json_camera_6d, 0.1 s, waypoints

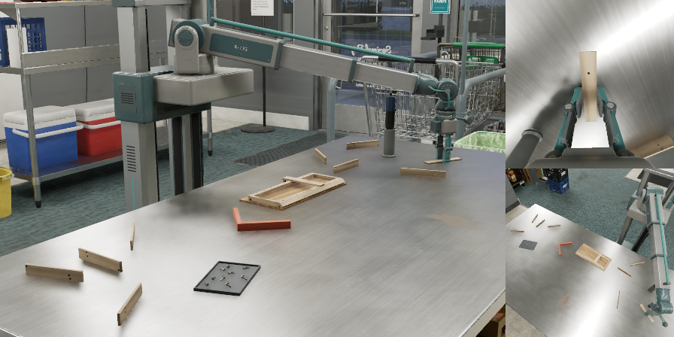R 642 -39 2381, 1 97 25, 38 22 -90, 23. Base. Camera 578, -1 -97 -25
{"arm": {"position": [0.642, -0.039, 2.381], "rotation": [0.924, -0.107, 0.368, 0.383, 0.225, -0.896], "gripper": 0.023}, "base": [0.000, 0.000, 0.000]}

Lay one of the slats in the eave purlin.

{"arm": {"position": [0.631, -0.056, 2.367], "rotation": [0.921, -0.108, 0.374, 0.389, 0.224, -0.894], "gripper": 0.020}, "base": [0.000, 0.000, 0.000]}
